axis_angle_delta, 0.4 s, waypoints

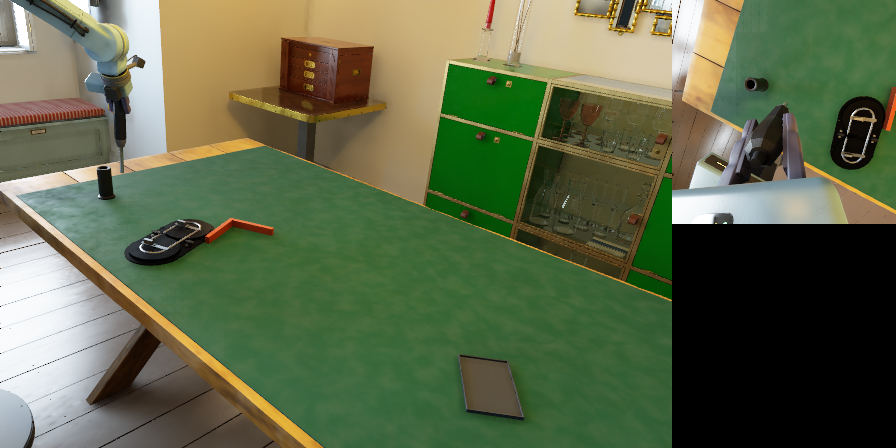R 568 -20 291, 32 31 -89, 60 -80 -6, 28. Base. Camera -98 -1344 640, 69 59 -42, 67 -73 8

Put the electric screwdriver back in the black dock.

position: -0.4 12.3 0.4; rotation: -0.69 -0.21 0.70 4.2; gripper: 0.1
base: 0.0 0.0 0.0
